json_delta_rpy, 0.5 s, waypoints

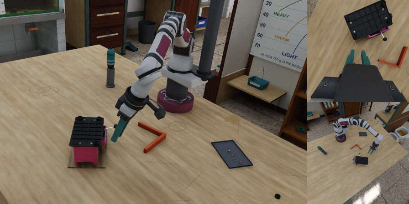R 494 192 145, 14 -31 -94, -91 -41 0, 21. Camera 973 785 699, -63 -60 -49, -72 68 9

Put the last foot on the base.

{"arm": {"position": {"x": -78.1, "y": 93.7, "z": -2.6}, "rotation": {"roll": 0.0, "pitch": 1.1, "yaw": 32.3}, "grip": 0.30}}
